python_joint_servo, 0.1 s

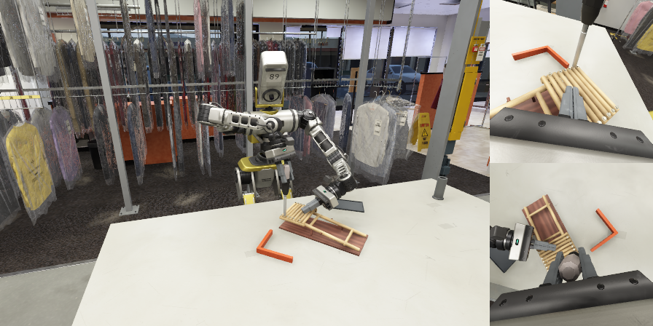R joints 113 30 -109 88 98 -64 32, 558 -99 228, 35 17 -92, 42 -91 -1, 28. L joints 51 15 -45 59 -79 68 -74, 550 -14 76, 1 -89 -46, -100 0 -1, 0. Torso joints 349. Base. Camera 1436 -471 630, -92 22 -34, 24 97 -2
right.servo_j([1.970, 0.522, -1.900, 1.528, 1.717, -1.123, 0.550])
right.gripper.move(0.028)
left.servo_j([0.891, 0.268, -0.784, 1.024, -1.385, 1.186, -1.298])
left.gripper.move(0.000)
torso.move(0.349)
base.move(0.000, 0.000, 0.000)

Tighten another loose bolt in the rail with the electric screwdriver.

right.servo_j([1.967, 0.521, -1.901, 1.525, 1.716, -1.121, 0.547])
right.gripper.move(0.000)
left.servo_j([0.890, 0.265, -0.789, 1.015, -1.390, 1.189, -1.300])
left.gripper.move(0.005)
